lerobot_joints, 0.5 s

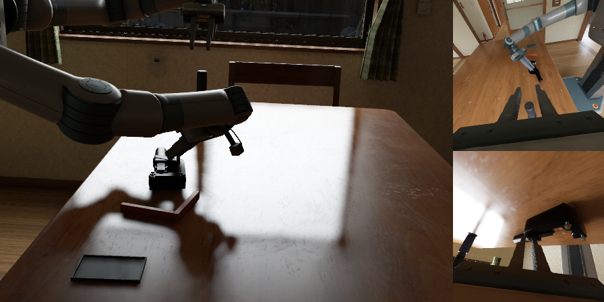R joints 72 18 -80 66 123 -87 85, 576 25 55, -57 53 -63, -66 -75 -3, 17. L joints 82 66 -66 80 -44 88 -70, 602 369 286, 0 -80 -59, -100 0 0, 38. Torso joints 620. Base. Camera 748 -1251 490, -3 95 -31, 100 5 4
{"right_j1.pos": 72.0, "right_j2.pos": 17.7, "right_j3.pos": -80.4, "right_j4.pos": 66.2, "right_j5.pos": 123.4, "right_j6.pos": -87.5, "right_j7.pos": 85.1, "right_grip.pos": 13, "left_j1.pos": 81.6, "left_j2.pos": 65.7, "left_j3.pos": -66.2, "left_j4.pos": 80.5, "left_j5.pos": -44.3, "left_j6.pos": 88.4, "left_j7.pos": -70.3, "left_grip.pos": 30, "t1.pos": 619.8, "forward.pos": 0.0, "left.pos": 0.0, "turn_left.pos": 0.0}

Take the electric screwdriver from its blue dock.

{"right_j1.pos": 73.3, "right_j2.pos": 18.8, "right_j3.pos": -79.5, "right_j4.pos": 68.5, "right_j5.pos": 124.2, "right_j6.pos": -87.9, "right_j7.pos": 87.7, "right_grip.pos": 13, "left_j1.pos": 84.8, "left_j2.pos": 64.9, "left_j3.pos": -67.5, "left_j4.pos": 82.3, "left_j5.pos": -50.3, "left_j6.pos": 90.0, "left_j7.pos": -66.9, "left_grip.pos": 49, "t1.pos": 619.8, "forward.pos": 0.0, "left.pos": 0.0, "turn_left.pos": 0.0}
